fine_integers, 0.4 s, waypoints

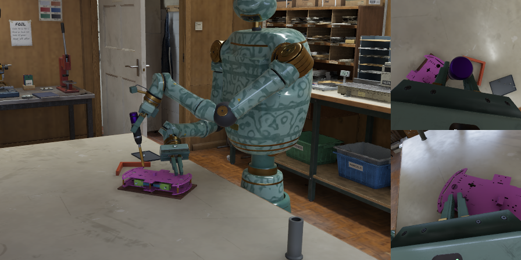R 414 29 64, 21 81 -55, 97 -25 0, 9. L 524 -138 209, 48 -21 -85, -41 -91 0, 32. Base. Camera 1178 1574 626, -46 -86 -23, -88 47 1
41388,2904,6357,-18549,-14408,-9976,885,52382,-13793,20937,28537,-6080,8063,3179,0,0,0

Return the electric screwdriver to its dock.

41343,2866,6045,-18630,-14469,-9898,943,52407,-13777,20748,28535,-6091,8048,15,1,2,0
